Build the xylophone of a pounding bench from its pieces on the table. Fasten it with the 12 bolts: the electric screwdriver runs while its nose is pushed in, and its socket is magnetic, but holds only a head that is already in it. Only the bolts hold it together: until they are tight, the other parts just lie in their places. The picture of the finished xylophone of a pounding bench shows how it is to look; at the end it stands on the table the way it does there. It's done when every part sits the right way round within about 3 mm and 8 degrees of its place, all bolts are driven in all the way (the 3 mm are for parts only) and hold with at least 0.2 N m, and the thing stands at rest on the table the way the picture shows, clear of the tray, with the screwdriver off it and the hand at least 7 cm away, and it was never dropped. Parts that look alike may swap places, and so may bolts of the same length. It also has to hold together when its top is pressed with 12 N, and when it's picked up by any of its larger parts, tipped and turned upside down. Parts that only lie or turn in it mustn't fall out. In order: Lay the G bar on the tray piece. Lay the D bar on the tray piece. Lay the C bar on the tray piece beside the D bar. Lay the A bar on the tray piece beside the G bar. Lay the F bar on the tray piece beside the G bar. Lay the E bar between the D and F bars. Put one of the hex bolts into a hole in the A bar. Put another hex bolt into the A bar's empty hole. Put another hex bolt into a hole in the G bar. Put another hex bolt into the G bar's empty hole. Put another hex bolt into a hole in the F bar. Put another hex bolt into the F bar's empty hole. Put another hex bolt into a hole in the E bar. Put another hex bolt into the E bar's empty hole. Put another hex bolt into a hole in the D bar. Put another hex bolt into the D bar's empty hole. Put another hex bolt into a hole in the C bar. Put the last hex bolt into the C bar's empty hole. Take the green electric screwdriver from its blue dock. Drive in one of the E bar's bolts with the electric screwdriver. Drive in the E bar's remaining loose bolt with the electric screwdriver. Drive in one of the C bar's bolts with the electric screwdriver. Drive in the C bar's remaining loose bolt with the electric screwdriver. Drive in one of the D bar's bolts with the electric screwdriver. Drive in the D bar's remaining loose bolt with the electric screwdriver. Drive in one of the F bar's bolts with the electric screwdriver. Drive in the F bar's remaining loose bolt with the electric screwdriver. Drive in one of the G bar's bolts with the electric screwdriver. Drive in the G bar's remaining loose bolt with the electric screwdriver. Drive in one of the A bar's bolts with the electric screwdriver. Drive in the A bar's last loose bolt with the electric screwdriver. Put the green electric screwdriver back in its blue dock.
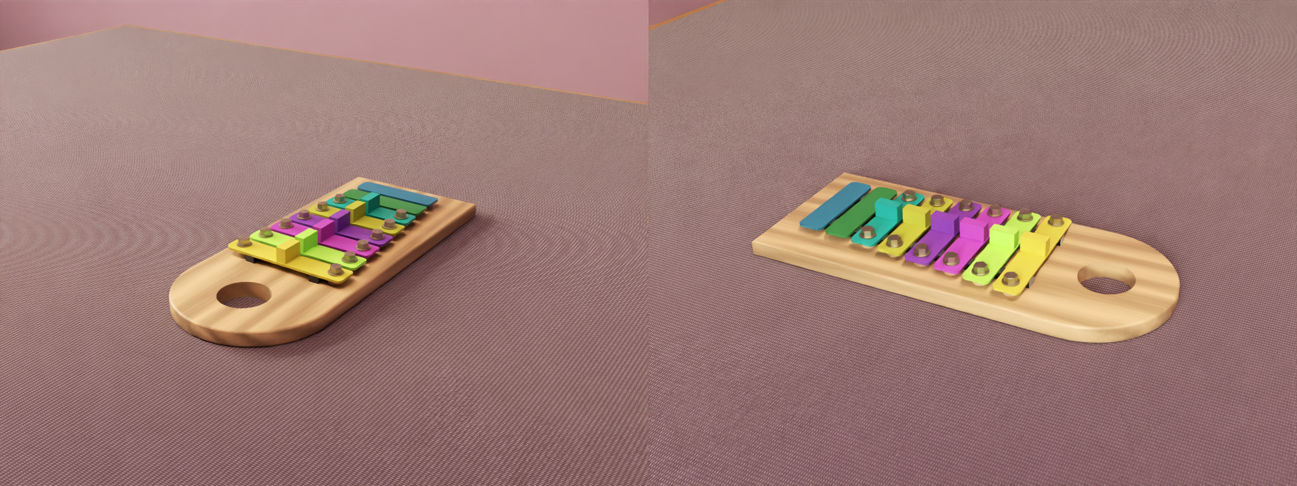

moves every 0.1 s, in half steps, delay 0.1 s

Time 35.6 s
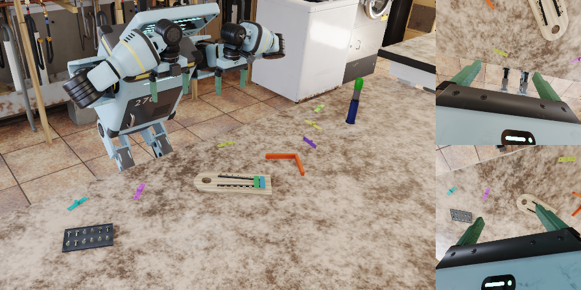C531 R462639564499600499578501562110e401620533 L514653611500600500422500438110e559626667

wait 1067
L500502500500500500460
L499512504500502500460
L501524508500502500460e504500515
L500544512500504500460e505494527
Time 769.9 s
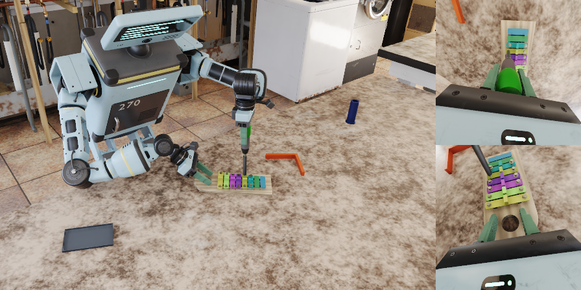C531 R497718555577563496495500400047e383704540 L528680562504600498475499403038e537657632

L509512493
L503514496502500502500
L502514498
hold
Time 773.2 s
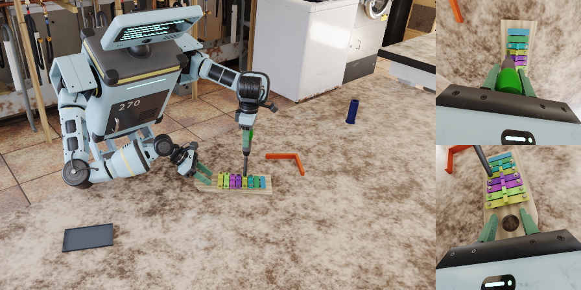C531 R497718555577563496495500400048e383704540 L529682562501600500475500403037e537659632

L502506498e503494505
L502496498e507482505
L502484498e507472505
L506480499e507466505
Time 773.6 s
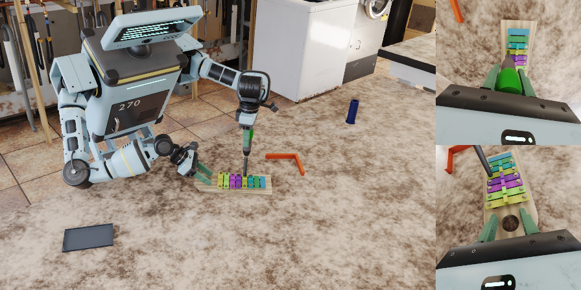C531 R497718555577563496495500400048e383705539 L529681562500600500475500403037e538656632

L517474497e507458507
L529480495e505460507
L536490492e503466505
L532498491
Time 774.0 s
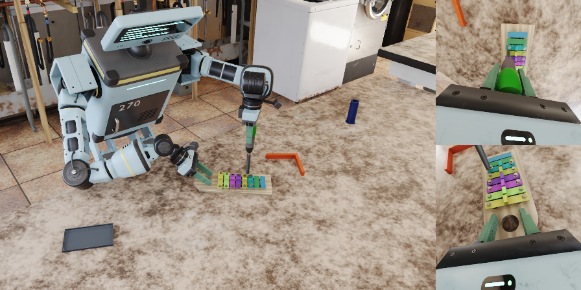C531 R497718555577563496495500400047e383704539 L533677561501600500476500403037e539647633

Le502490502
L504498499
hold
hold
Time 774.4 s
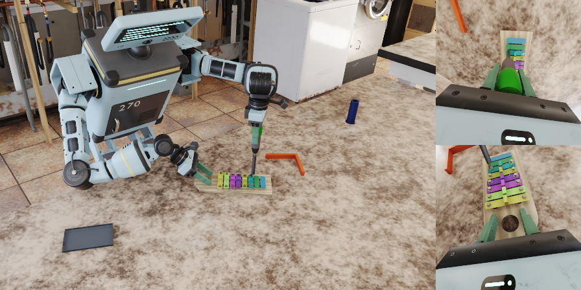C531 R497718555577563496495500400047e383705539 L536678560501600500476500403037e539646634

hold
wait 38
L500498498500504500500
L501500496502516502500
L501500494503526505500
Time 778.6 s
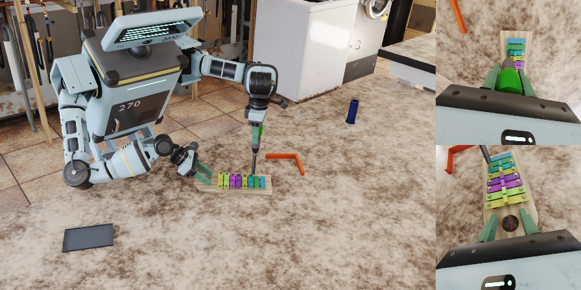C531 R497718555577563496495500400047e383705539 L536678560500600500471500404037e539646633

L499500494503530505500
L501500494504530503500
L501500496504532503500
L501500494504532503500
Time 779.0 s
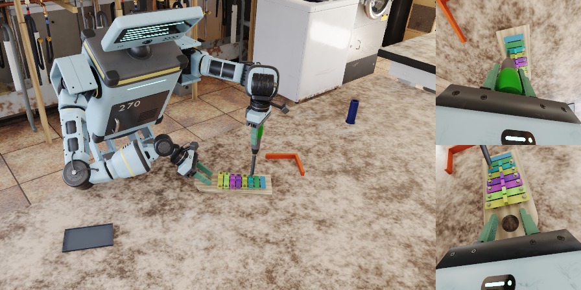C531 R497718555577563496495500400048e383705539 L536678559497600503450502414037e537646631

L501500494501530504500
L501500494503530505500
L501500496503530505500
L499500496502526502500
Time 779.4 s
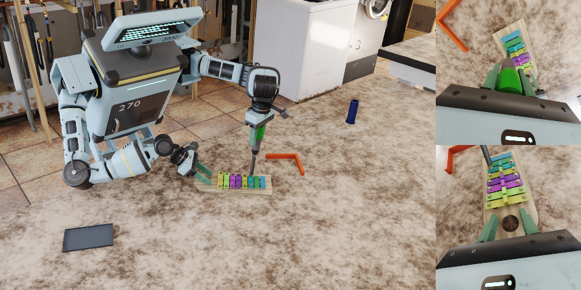C531 R497718555577563496495500400048e383705539 L537678558495600506431501428037e535645628

L500502498502514500500
L502504498
L500506500
L500506500500504502500
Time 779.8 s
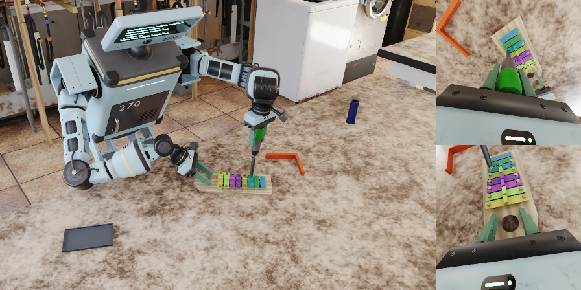C531 R497718555577563496495500400047e383705539 L536679558496600507427502432037e535646627

L500506500500518502500
L502506500497528504500
L500502500497532504500
L500502498498526502500
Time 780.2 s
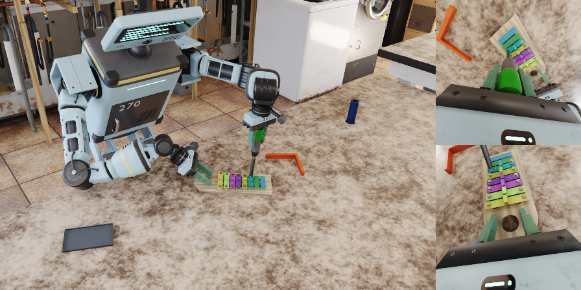C531 R497718555577563496495500400047e383705539 L537680558495600507416500446037e535646628

L500502498500514502500
hold
hold
hold
Le490540490
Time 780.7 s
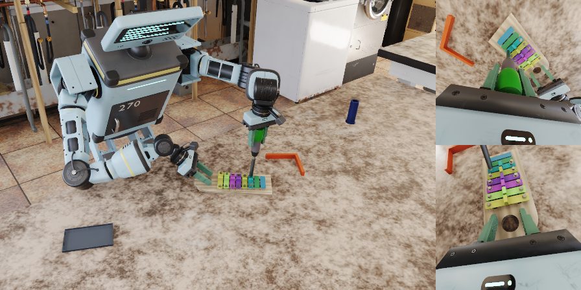C531 R497718555577563496495500400047e383705539 L537680558495600507413499451037e535646628

hold
L500502500500500500500
hold
L498502502498500500500
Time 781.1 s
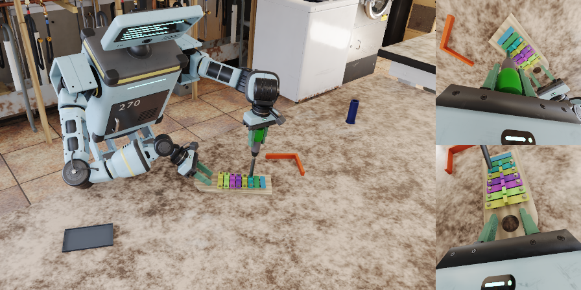C531 R497718555577563496495500400047e383704540 L537680558495600507413499451037e534651626

L495502507494500497500
L492504511491500494500
L492504513489500494500
L492506511491500494500
